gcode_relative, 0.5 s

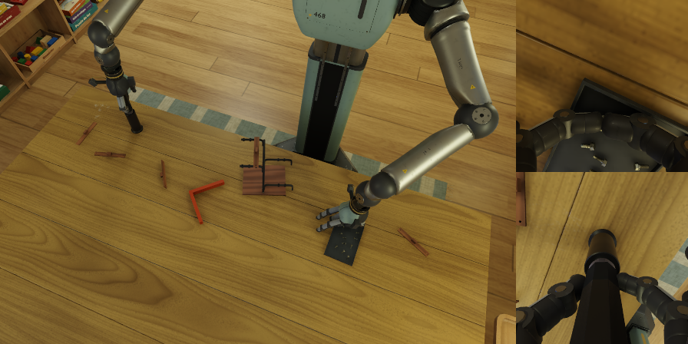R 411 -673 140, 2 -3 -100, -88 -48 0, 22, tips 0 -21 144, 23 77 145, 0 19 145, -23 81 144. L 527 210 1, 4 -12 -99, -30 95 -13, 0, tips 0 9 126, 23 -82 143, 0 -6 129, -23 -82 143. Base. Camera 1101 117 1143, -50 -19 -85, -36 93 0

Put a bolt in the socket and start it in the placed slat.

T1 G91 G1 X0.3 Y0.1 Z-0.1 A0.0 B0.0 C0.0 S7.0
T2 G91 G1 X0.2 Y0.3 Z9.2 A0.0 B0.0 C0.0 S0.2
